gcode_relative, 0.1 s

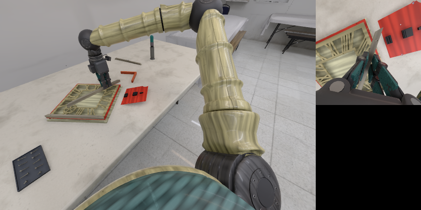R 751 -146 867, 0 0 -100, -98 -20 0, 12. Base. Head -37 45. Camera 116 -49 1263, 57 -42 -71, -60 -80 0

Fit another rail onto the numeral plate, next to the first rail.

G91 G1 X-0.4 Y-4.8 Z-0.2 A-0.2 B0.1 C4.2 S0.0
